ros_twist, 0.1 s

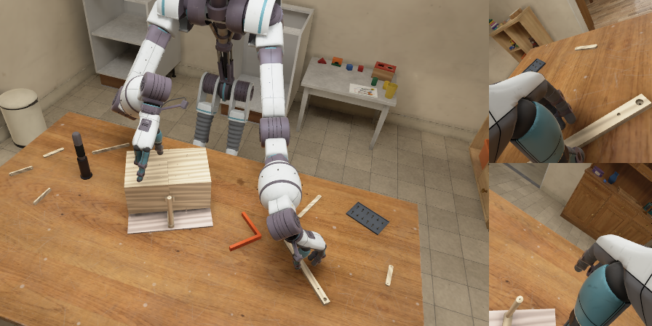R 745 19 290, 0 0 -100, 100 0 0, 85, tips 21 -14 152, 22 129 153, 8 55 93. L 767 596 52, 1 -1 -100, 66 -75 1, 41, tips 21 -28 153, 30 -89 155, 6 -89 154. Base. Camera 1588 532 1150, -74 -17 -65, -29 95 8

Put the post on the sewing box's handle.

right_twist: {linear: {x: 0.000, y: 0.000, z: 0.000}, angular: {x: 0.00, y: 0.00, z: 0.00}}
right_gripper: {position: 0.085}
right_thumb: {thumb_x: 0.000, thumb_y: 0.000, thumb_z: 0.000}
right_index: {index_x: 0.000, index_y: 0.000, index_z: 0.000}
right_middle: {middle_x: 0.000, middle_y: 0.000, middle_z: 0.000}
left_twist: {linear: {x: 0.008, y: 0.024, z: -0.044}, angular: {x: 0.00, y: 0.09, z: 0.09}}
left_gripper: {position: 0.041}
left_thumb: {thumb_x: 0.000, thumb_y: 0.000, thumb_z: 0.000}
left_index: {index_x: 0.000, index_y: 0.000, index_z: 0.000}
left_middle: {middle_x: 0.000, middle_y: 0.000, middle_z: 0.000}
cmd_vel: {linear: {x: 0.000, y: 0.000}, angular: {z: 0.00}}
